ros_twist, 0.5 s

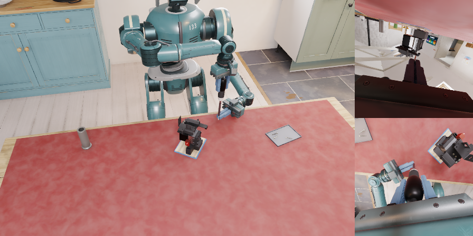R 355 150 264, 0 0 -100, 34 -94 0, 34. L 351 158 83, 50 -87 -1, 87 50 0, 3. Base. Camera 1342 -214 1029, -73 12 -68, 17 99 -1

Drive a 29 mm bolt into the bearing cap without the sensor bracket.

right_twist: {linear: {x: 0.000, y: 0.000, z: 0.003}, angular: {x: 0.00, y: 0.00, z: 0.00}}
right_gripper: {position: 0.000}
left_twist: {linear: {x: -0.001, y: 0.002, z: 0.000}, angular: {x: 0.01, y: 0.00, z: 0.00}}
left_gripper: {position: 0.011}
cmd_vel: {linear: {x: 0.000, y: 0.000}, angular: {z: 0.000}}
